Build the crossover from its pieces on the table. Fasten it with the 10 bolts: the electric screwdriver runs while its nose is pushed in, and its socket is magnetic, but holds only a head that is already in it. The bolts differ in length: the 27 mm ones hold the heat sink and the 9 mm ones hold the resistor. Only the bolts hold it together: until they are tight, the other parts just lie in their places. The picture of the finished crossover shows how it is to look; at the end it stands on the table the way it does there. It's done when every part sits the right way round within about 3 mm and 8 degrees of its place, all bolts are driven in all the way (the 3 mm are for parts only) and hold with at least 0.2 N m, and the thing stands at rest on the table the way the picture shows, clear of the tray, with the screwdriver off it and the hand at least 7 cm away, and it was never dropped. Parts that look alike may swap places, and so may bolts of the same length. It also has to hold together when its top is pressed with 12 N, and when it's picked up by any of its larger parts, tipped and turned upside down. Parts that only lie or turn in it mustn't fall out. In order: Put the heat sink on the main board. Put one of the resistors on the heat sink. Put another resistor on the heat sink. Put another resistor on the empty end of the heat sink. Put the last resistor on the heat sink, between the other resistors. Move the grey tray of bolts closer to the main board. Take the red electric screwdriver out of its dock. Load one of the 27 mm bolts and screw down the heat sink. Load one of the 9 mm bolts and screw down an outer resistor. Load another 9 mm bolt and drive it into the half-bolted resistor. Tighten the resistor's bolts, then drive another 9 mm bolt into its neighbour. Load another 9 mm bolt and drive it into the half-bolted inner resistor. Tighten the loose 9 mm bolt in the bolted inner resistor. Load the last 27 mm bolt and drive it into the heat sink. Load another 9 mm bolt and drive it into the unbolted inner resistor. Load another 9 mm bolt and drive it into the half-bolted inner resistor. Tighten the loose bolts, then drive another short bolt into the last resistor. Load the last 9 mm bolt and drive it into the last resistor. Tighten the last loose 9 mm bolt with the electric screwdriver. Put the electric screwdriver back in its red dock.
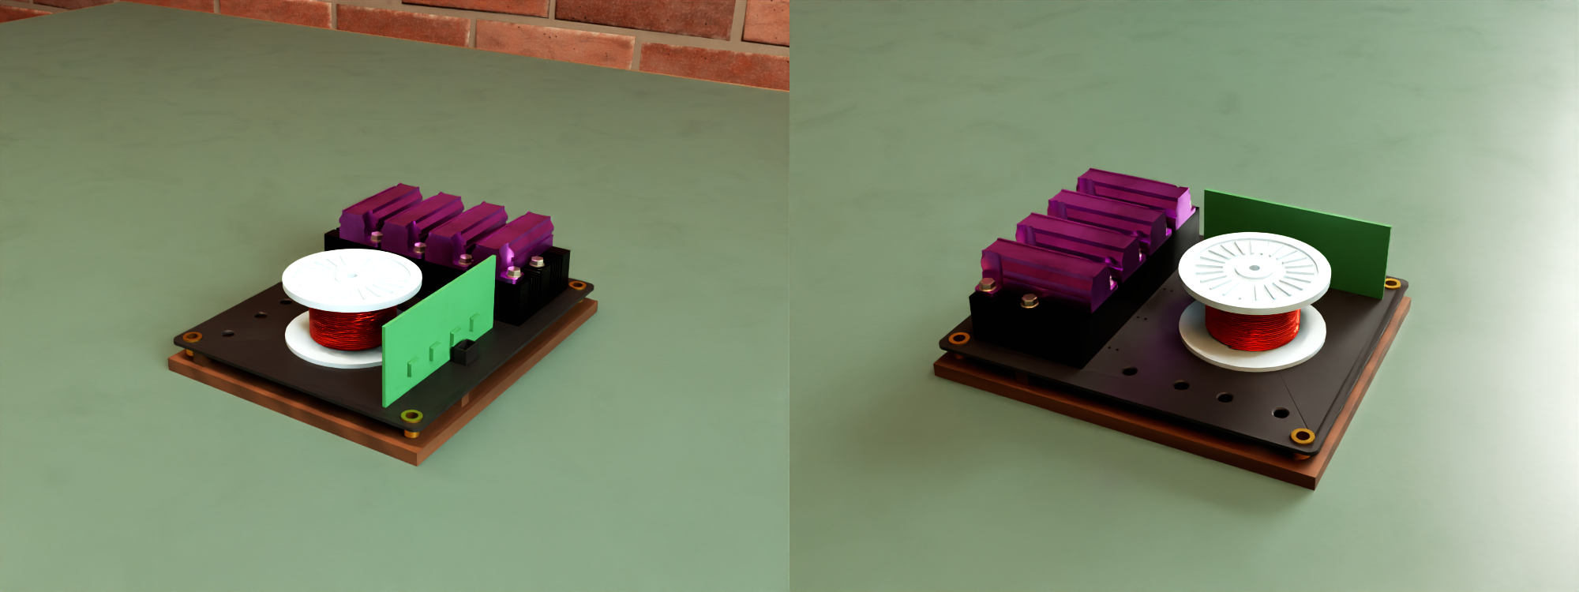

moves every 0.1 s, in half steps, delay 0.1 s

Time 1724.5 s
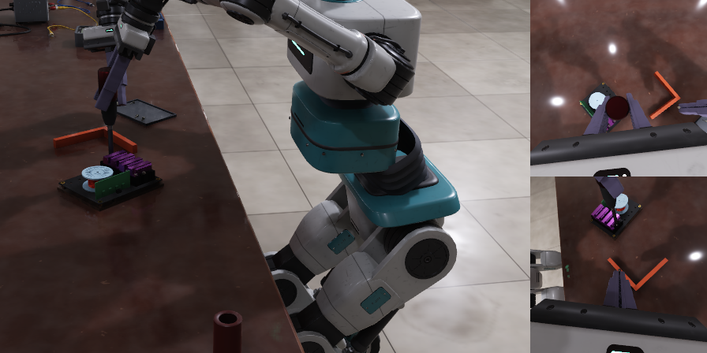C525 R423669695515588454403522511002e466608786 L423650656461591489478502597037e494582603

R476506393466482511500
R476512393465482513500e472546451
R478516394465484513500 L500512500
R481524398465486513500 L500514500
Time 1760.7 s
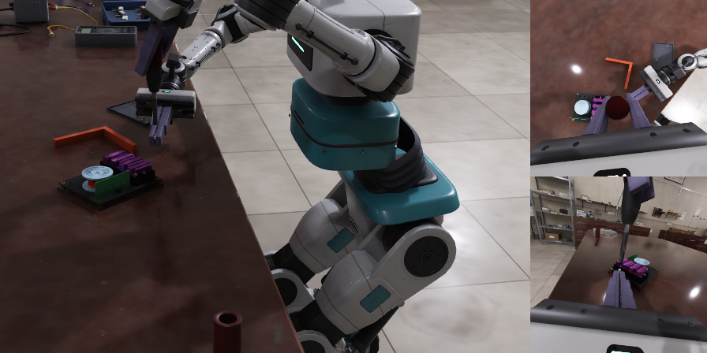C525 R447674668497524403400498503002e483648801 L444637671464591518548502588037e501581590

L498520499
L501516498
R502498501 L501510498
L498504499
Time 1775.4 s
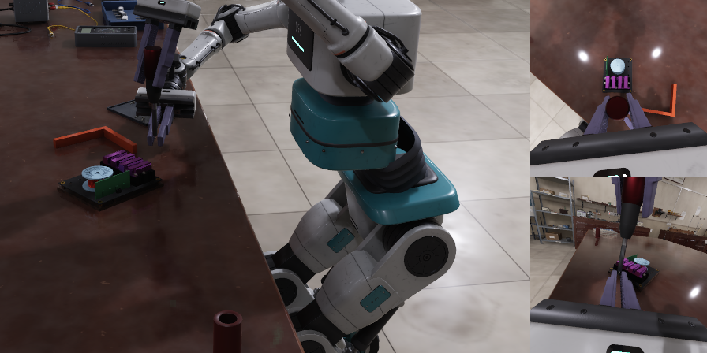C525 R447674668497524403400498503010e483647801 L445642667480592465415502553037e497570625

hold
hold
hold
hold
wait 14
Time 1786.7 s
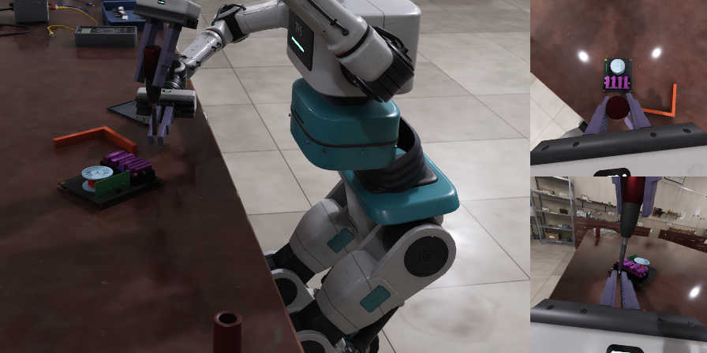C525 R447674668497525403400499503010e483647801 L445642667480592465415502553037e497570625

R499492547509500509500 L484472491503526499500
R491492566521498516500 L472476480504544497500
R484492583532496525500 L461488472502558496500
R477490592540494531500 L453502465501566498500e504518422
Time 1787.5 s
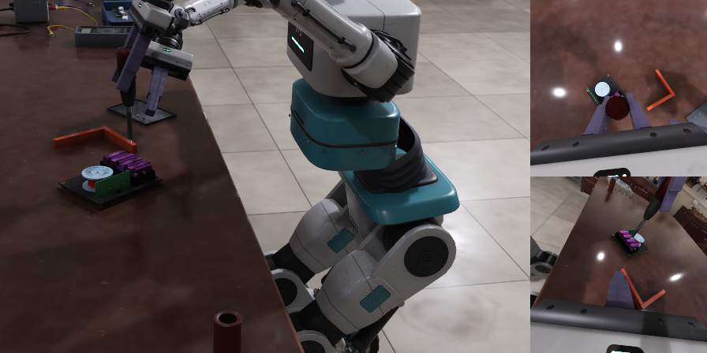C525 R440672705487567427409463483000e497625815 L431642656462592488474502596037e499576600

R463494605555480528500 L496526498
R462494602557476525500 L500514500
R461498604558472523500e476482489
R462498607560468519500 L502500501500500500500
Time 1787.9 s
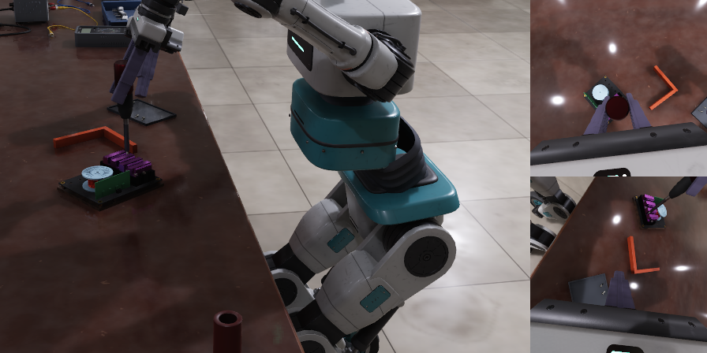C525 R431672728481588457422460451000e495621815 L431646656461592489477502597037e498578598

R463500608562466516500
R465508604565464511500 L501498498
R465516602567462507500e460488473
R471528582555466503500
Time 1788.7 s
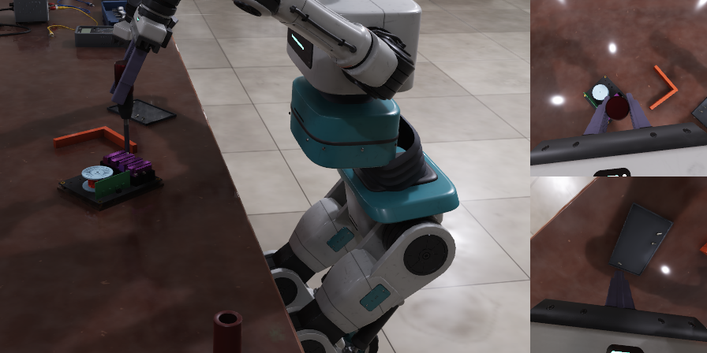C525 R421683761479597514453503412000e485620808 L431646655461592489478502597037e498577598

R501506498
L500498500
hold
hold
hold
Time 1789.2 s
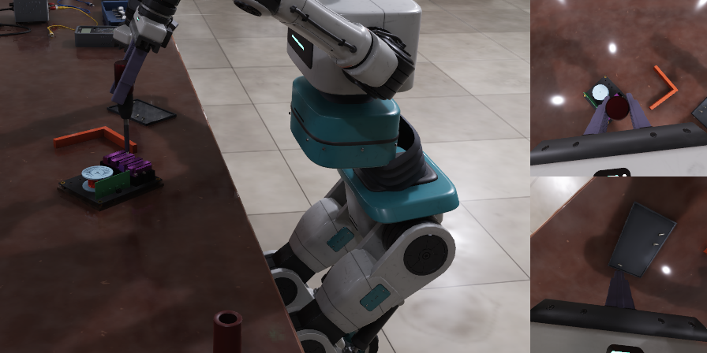C525 R421684761479597514453503412000e485620808 L431646655461592489478502597037e498577598

hold
hold
hold
hold
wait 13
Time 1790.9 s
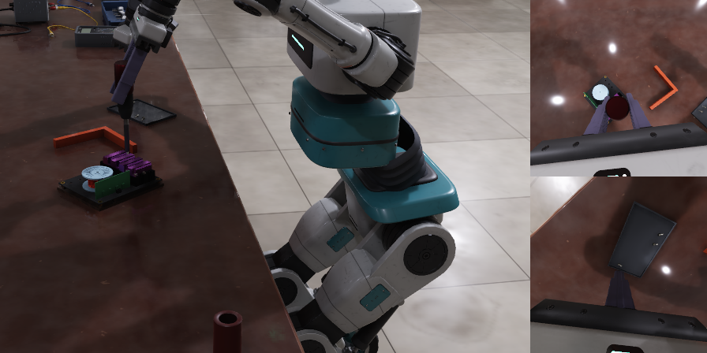C525 R421683761479597514453503412000e485620808 L431646655461592489478502597037e498577598

hold
hold
hold
hold
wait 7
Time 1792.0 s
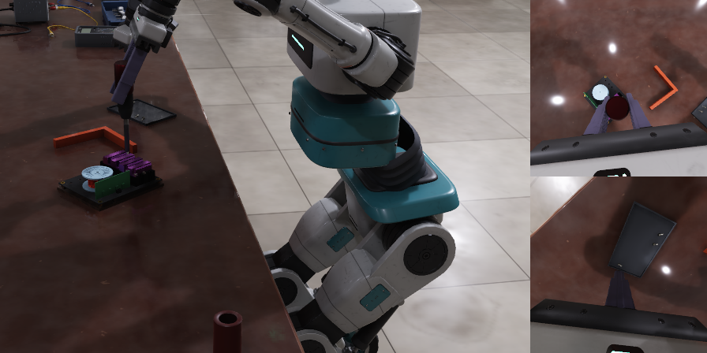C525 R421683761479597514453502412000e485620808 L431646655461592489478502597037e498577598

hold
hold
hold
hold
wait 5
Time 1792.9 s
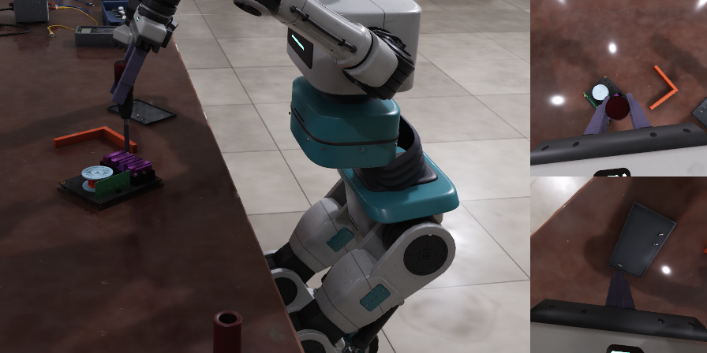C525 R421683761479597514453503412000e485620808 L431646655461592489478502597037e498577598

hold
hold
hold
hold
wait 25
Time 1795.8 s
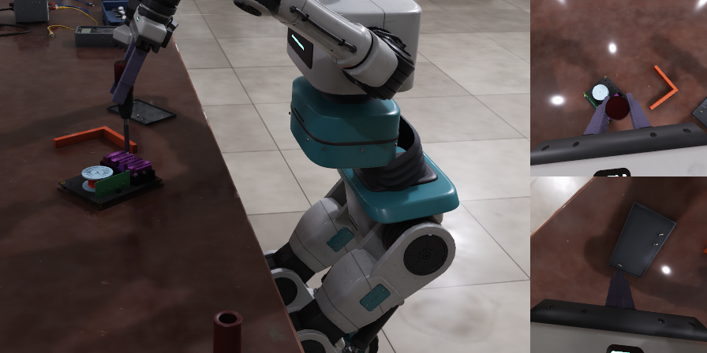C525 R421683761479597514453502412000e485620808 L431646655461592489478502597037e498577598

hold
hold
hold
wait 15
R500504500 L500500500
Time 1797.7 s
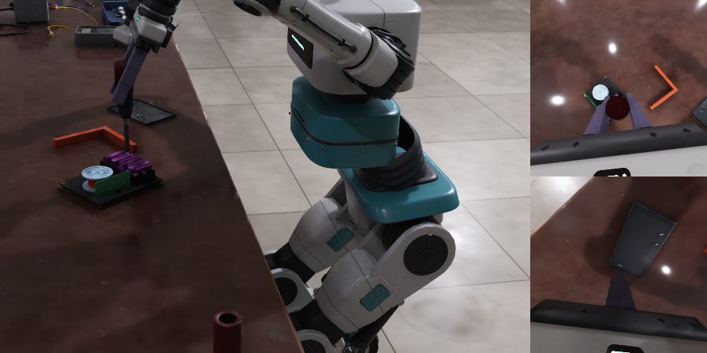C525 R421683761479597514453503412000e485620808 L431646655461592489478502597037e498577598

R498510499 L498502499
R498516499 L498504499
R497522501 L500504500
R499522502
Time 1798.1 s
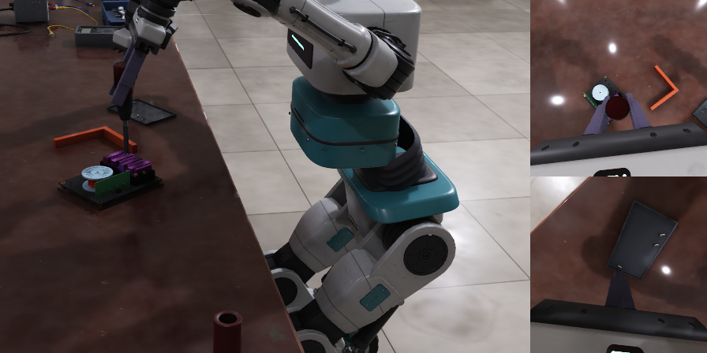C525 R421686760479597514453503412000e484621808 L430647655461592489478502597037e497577598

R500516500 L500502500
R503508499
R503504499 L499502502
R505502498 L500500500
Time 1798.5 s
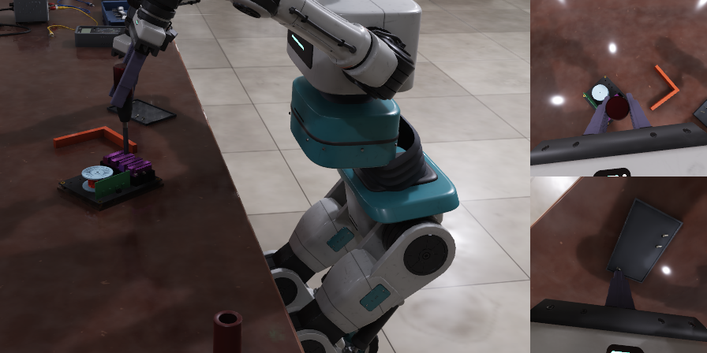C525 R421689760479597514453503412000e484622808 L430648655461592489478502597037e497578598

R510500494 L501500498
R514498492 L504500500
R516500493
R513502493 L501500503
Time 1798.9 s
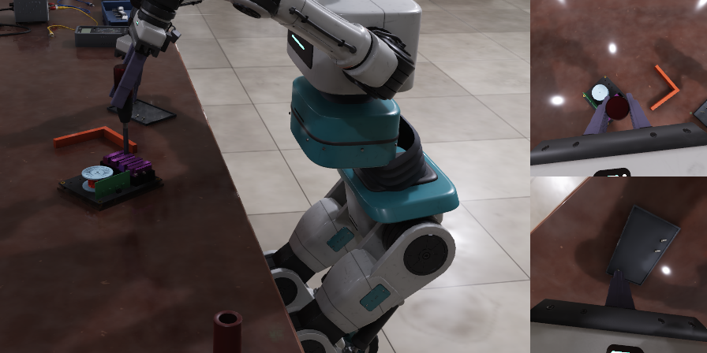C525 R424689759478597514453502412000e485622808 L431648655461591489478502597037e497578598

R510500494 L496500503
R506500497 L498500499
R503498499500498500514 L499498497
R500490500499494497509 L502498496
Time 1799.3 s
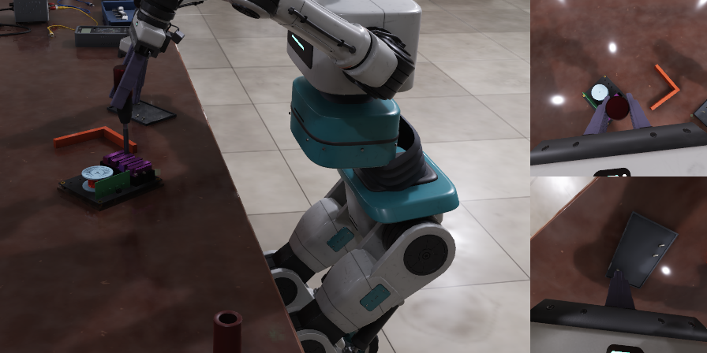C525 R425689758478597514454503411000e485622809 L430649655461592489478502597037e497578598

R498482499499488497500 L504498500
R499484497498472495500 L503498504499500502500
R500490496497454489500 L501498507
R501492494496446486500 L498498504
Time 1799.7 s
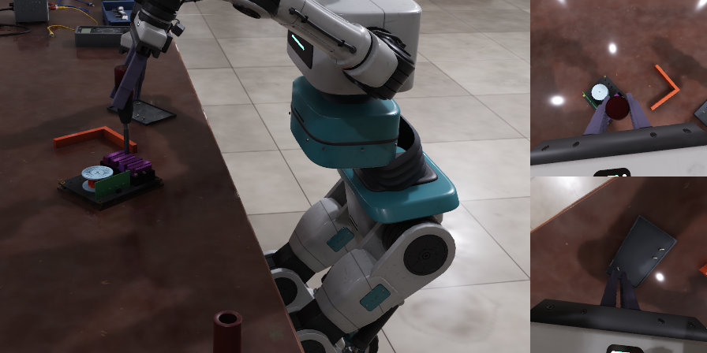C525 R425686758481598509474503404008e486621809 L431649656461591489477502597037e497578598

R502494492498444487500 L494498499
R501496494499454490500 L497498496
R502498496499470493500 L503498495502500501500
R501498498500486496500 L506498501
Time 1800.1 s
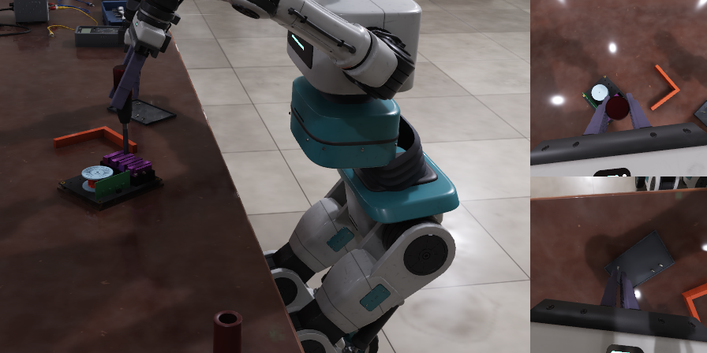C525 R426685758487599502506503400008e485621808 L430649655461592489478502597037e497578598

R501498498 L504500505
hold
R500500500500500500500 L500502500
L498502499
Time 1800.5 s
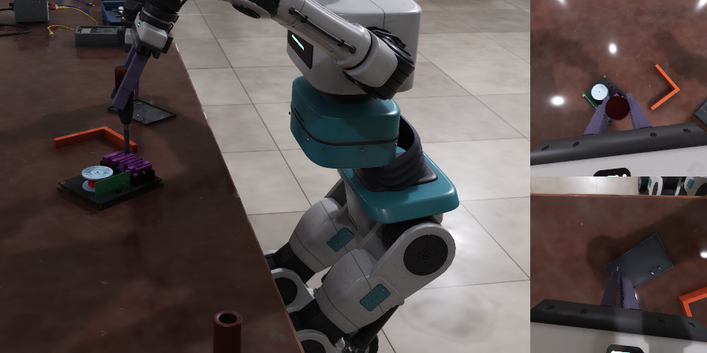C525 R426685758488599502510503400008e484621808 L431649656461591489478502597037e497578598

hold
hold
hold
hold
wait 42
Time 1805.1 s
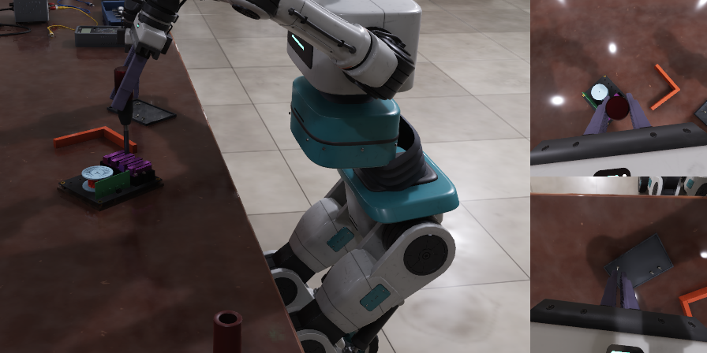C525 R426685757488599502510503401008e484621807 L431649655461591489478502597037e497578598

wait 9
R499500502499500502500
R499502502500500504500
R499506502499502511500
R499508502499506518500
R498510504498508520500
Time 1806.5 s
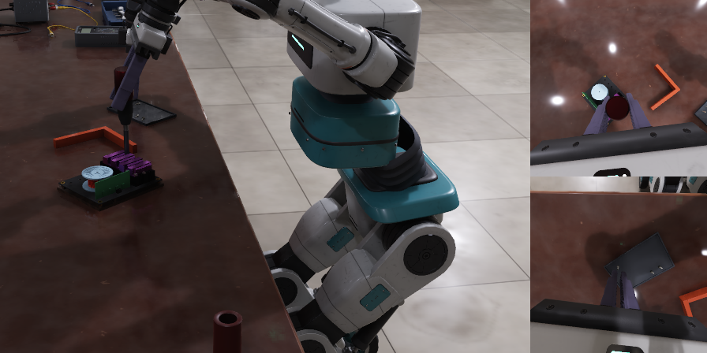C525 R425685758484599501509503400008e486621809 L431649655461591489478502597037e497578598

R496514503498506520500
R496514503499504518500
R499514502499504511500
R500514500
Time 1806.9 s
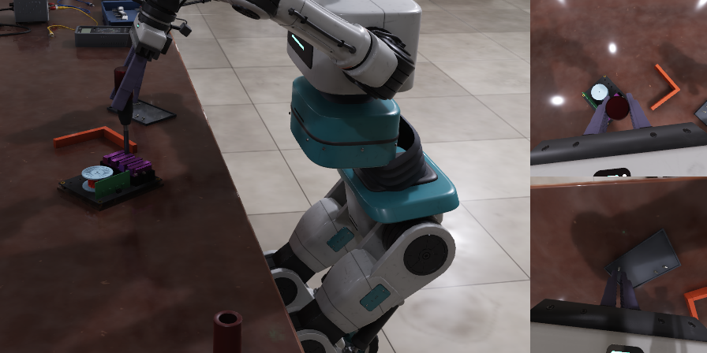C525 R425688758470595502504503400008e492622813 L431649655461591489478502597037e497578598

R500510500
R500504500
R500502500500500500492
hold
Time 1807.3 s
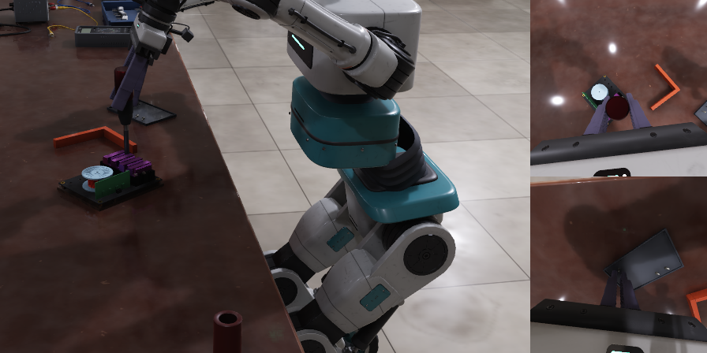C525 R424690758468595502503503400008e492623813 L431649655461591489478502597037e497578598

hold
hold
hold
hold
hold
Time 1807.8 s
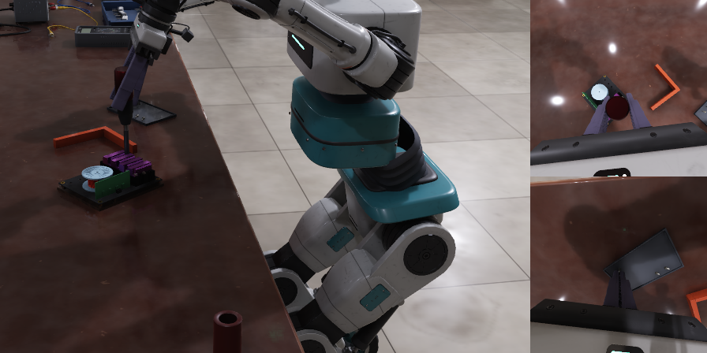C525 R424690758468595502503503400002e492623813 L431649655461591489478502597037e497578598

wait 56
R500498500
R500490500 L500502500
R500476496498502499500 L500508500
R501458485491506495500 L500514500
R499450461481512489500 L500516500
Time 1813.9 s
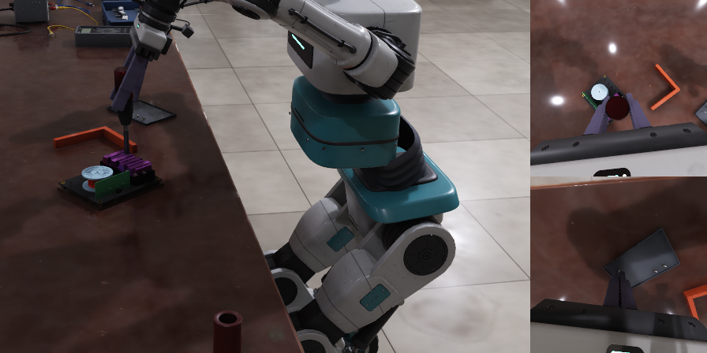C525 R425685757470595499501500400002e492622813 L431650655461591489478502597037e497579598

R498456426471520482500e464488478 L500514500
R495466401464526478500 L500514500
R492474390462526474500
R494482391464526471500
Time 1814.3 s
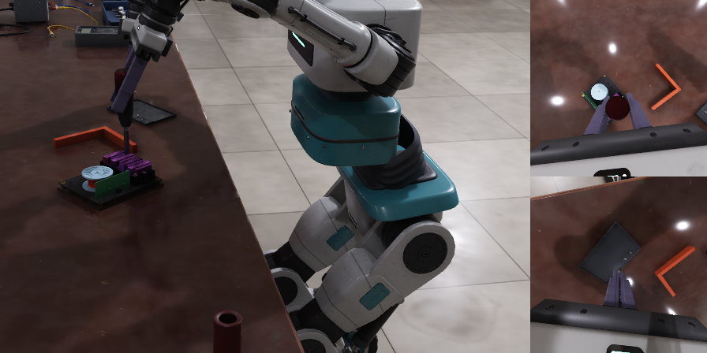C525 R424677736484596479481476405002e482620806 L431650655461591489478502597037e496578598

R496486391466526470500e454504459
R497488389466524470500
R496488388469522469500 L500512500
R495490390471522466500 L500514500
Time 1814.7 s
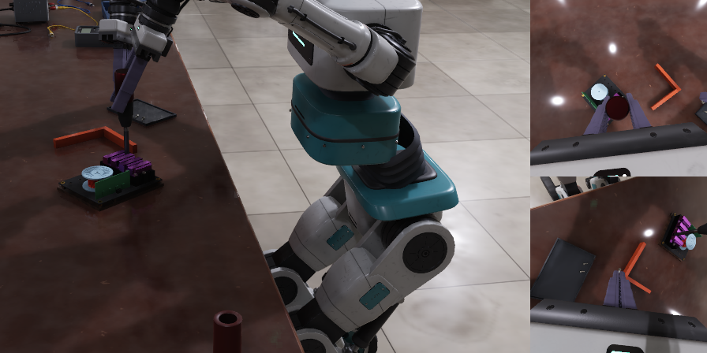C525 R424673714499591460459463417002e474622799 L431651655461591489478502597037e496578598

R498492392472522464500
R498494392475520463500e464520446
R498494392476518464500
R498494392477516462500 L498514499
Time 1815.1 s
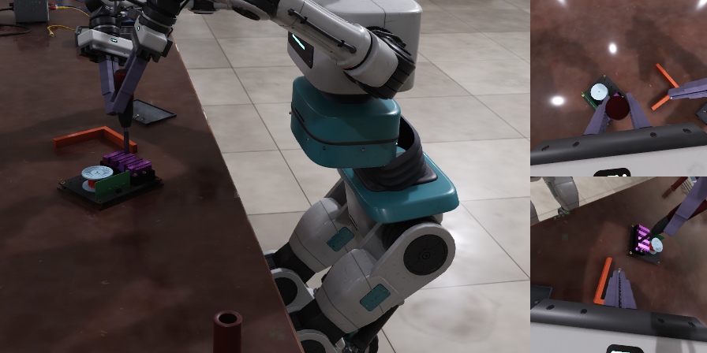C525 R424671689516580441436463432002e465626786 L431651655461591489478502597037e496579598

R498496392478516461500
R499500390479514459500
R499500390479512459500 L499510502
R501502391482512458500 L499506502e499494502
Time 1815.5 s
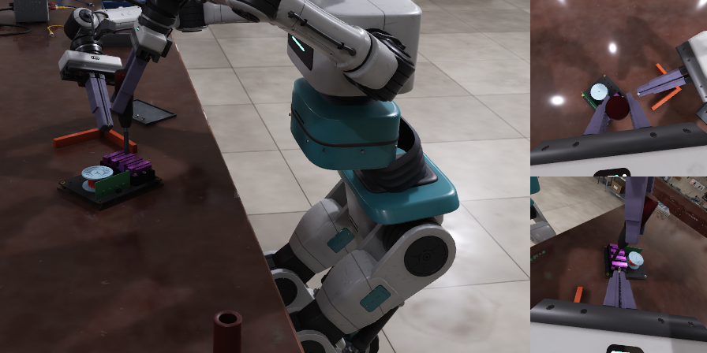C525 R424669664531561428420476445002e458633768 L431651655461591489478502597037e496580598

R502506394484510459500 L499502502
R506514403487508465500 L500500500
R511524422491504475500
R515522444495502484500
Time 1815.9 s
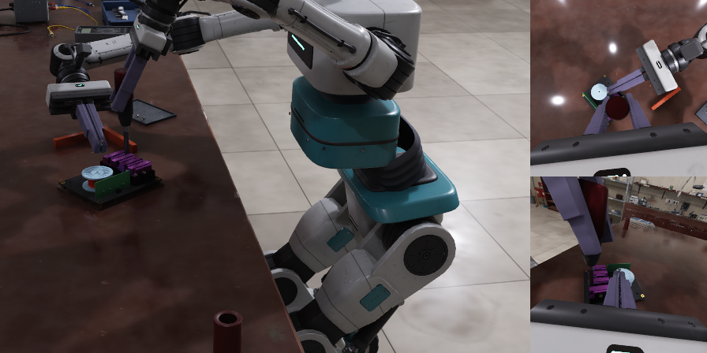C525 R424670642542542420413495452002e456640745 L431650655461591489478502597037e497578599

R512518466
R507514483500502500500
R503512495
R500510500
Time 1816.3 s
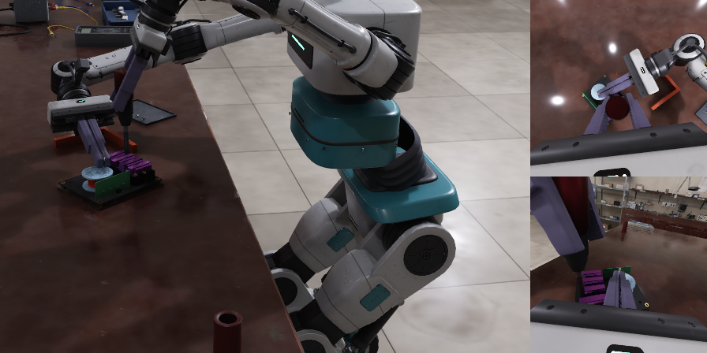C525 R427674635543539419412499453002e457643737 L431650655461591489478502597037e497579598

R500508500
R502506501
R502506501500500500500
hold
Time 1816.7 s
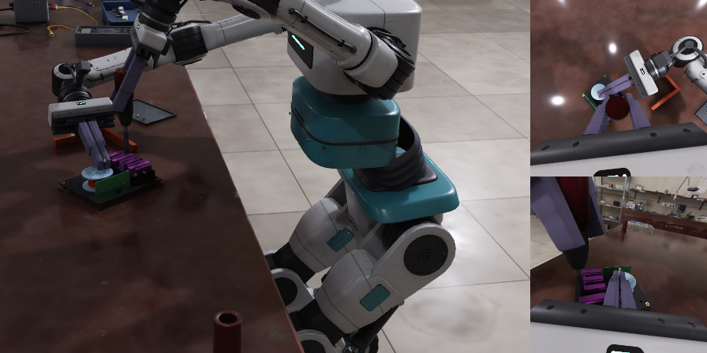C525 R427674635543538418412499453002e458644737 L431650655461591489478502597037e497578598

hold
hold
hold
hold
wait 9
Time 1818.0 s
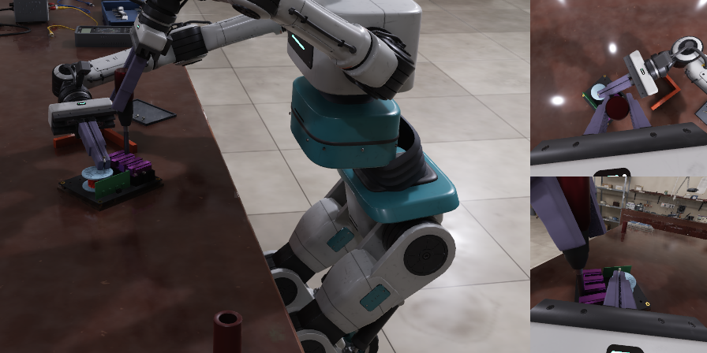C525 R427674635543538418412499453002e458644737 L431650655461591489478502597037e497578598

hold
hold
hold
hold
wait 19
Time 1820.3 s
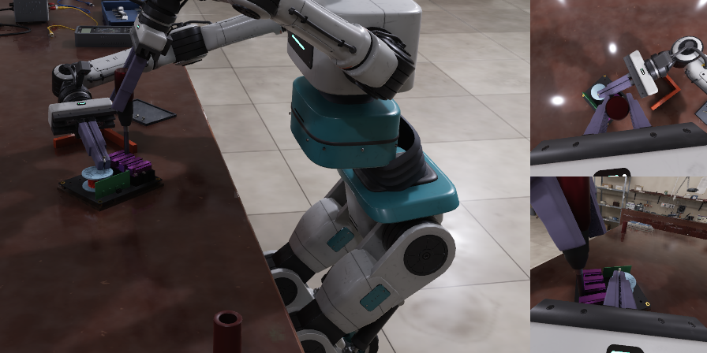C525 R427674635543538418412499453002e458644737 L431650655461591489478502597037e497578598

hold
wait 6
L497498501
L497490501
L498476499
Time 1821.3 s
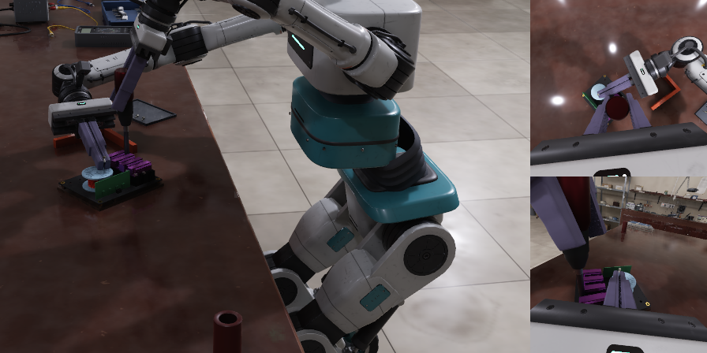C525 R427674635543538418412499453002e458644737 L431650655461592489478502597037e497579598

L500458500
L500448500
L500440500500502500500
R499502506 L508442511499514497500
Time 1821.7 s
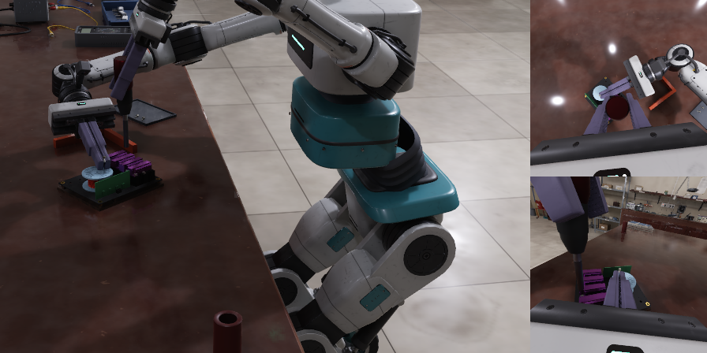C525 R427674635543538418412499453002e458644737 L430642655461591490478501597037e498576598

R496496511 L515448522499528497500
R490480522 L522462530499538497500
R489462533502498501500 L530474537501544498500
R503458549504494502500 L532486541501546498500e507502483
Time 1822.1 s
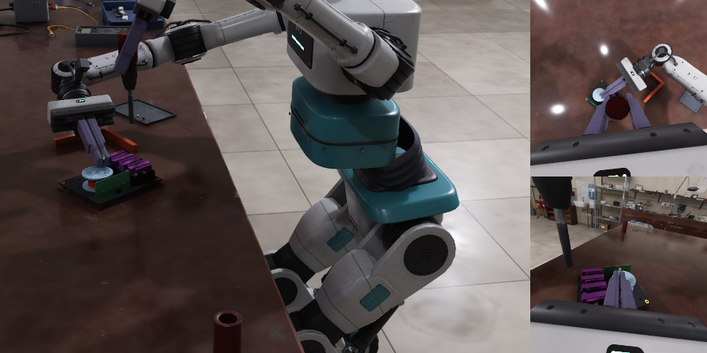C525 R426673638543538418412499453002e457643739 L433631659461592497497502600037e501574597

R523462563505488503500 L534492542500546500500
R546484569507484504500 L533498539501546503500
R564510570509482505500 L531506535501544503500
R566528566507484504500 L521518523502532501500
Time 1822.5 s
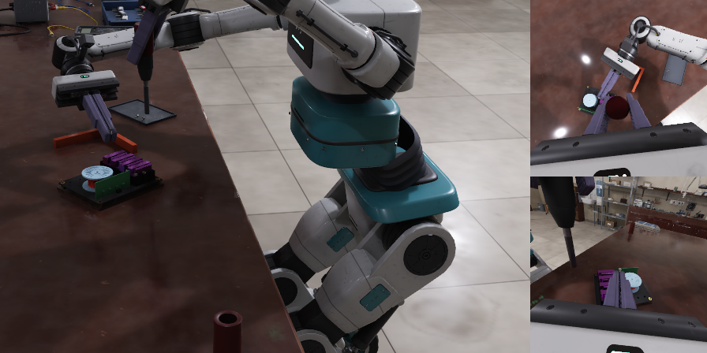C525 R430666651548543423415499447002e456639752 L441630668462592511532502595037e501576593

R562534562505486503500e515508563 L512528516502520501500
R553536552504488500500 L506526506
R540532543504492500500 L504518502500502500500
R527524531502494501500
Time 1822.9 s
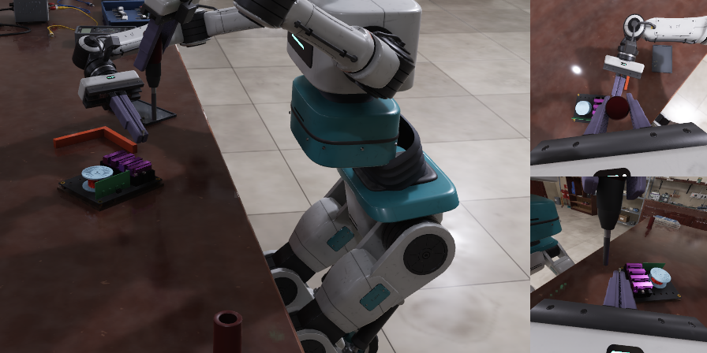C525 R445673665554548431421499438002e461642769 L444635671463591518548502588037e500580590

R515514518 L500502500
R507506508
hold
hold
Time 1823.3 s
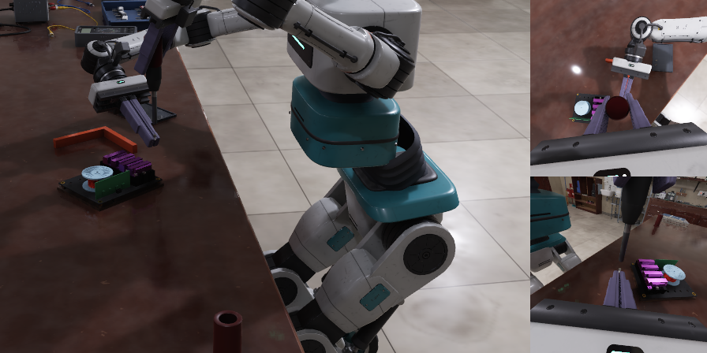C525 R448676669555549432423499437002e462643772 L444636671463591518548502588037e500580590

hold
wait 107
L501500498
L501508498
L501516498
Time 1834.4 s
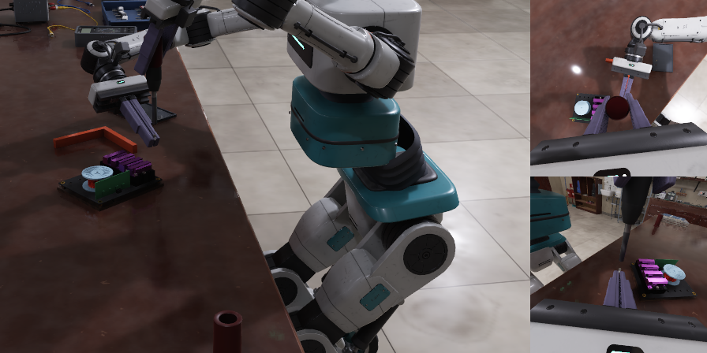C525 R448676669555549432423499437002e462643772 L444636671463591518548502588037e500580590

L501522498
L501522498
L500514500
R500498500 L500506500
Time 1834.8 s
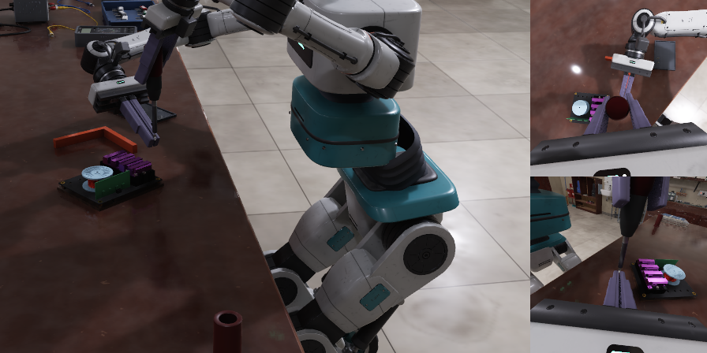C525 R448676669555549432423499437002e462643772 L444641671463591518548502588037e499582589

L500502500
L500502500
L501500498
L503500499
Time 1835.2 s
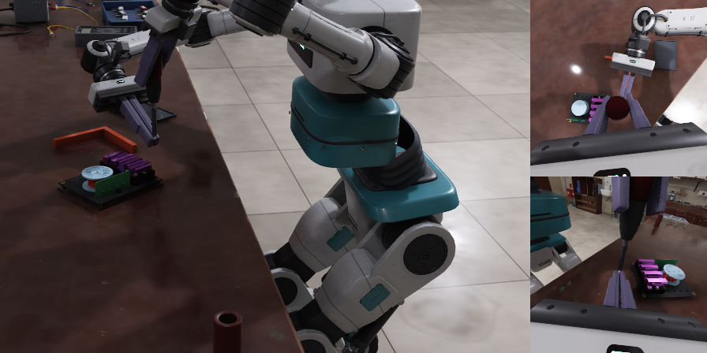C525 R448676669555549432423499437002e462643772 L444642671463591518548502588037e499583589

L504500500500498500500
L504500502498494499500
L501500503498490499500
L497500501501488498500
